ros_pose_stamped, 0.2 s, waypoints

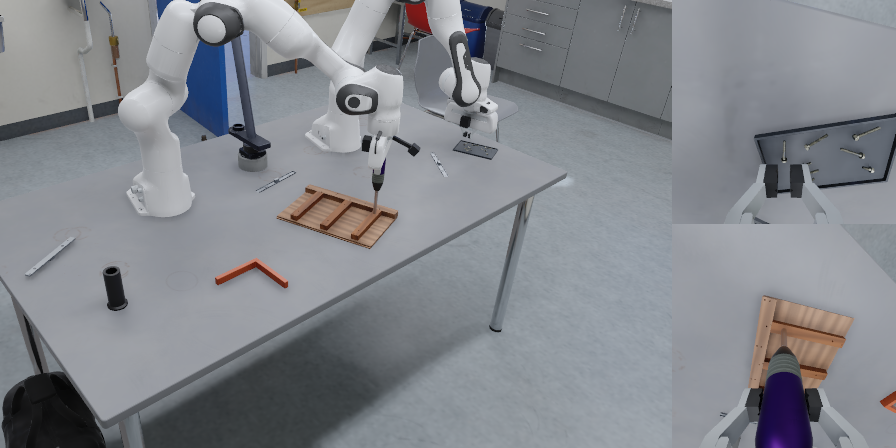R 513 80 184, 0 -1 -100, 56 -83 1, 35. L 346 739 44, 0 1 -100, 98 19 0, 10. Camera 1582 -1088 986, -61 58 -54, 67 74 4
right_pose: {position: {x: 0.5134, y: 0.0805, z: 0.1841}, orientation: {x: 0.956, y: 0.295, z: -0.002, w: 0.004}}
right_gripper: {position: 0.0352}
left_pose: {position: {x: 0.3458, y: 0.7388, z: 0.0439}, orientation: {x: -0.638, y: -0.770, z: -0.002, w: 0.002}}
left_gripper: {position: 0.0101}

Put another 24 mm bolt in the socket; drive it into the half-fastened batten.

right_pose: {position: {x: 0.5131, y: 0.0791, z: 0.1771}, orientation: {x: 0.956, y: 0.295, z: -0.002, w: 0.000}}
right_gripper: {position: 0.0003}
left_pose: {position: {x: 0.3455, y: 0.7390, z: 0.0438}, orientation: {x: -0.638, y: -0.770, z: -0.002, w: 0.002}}
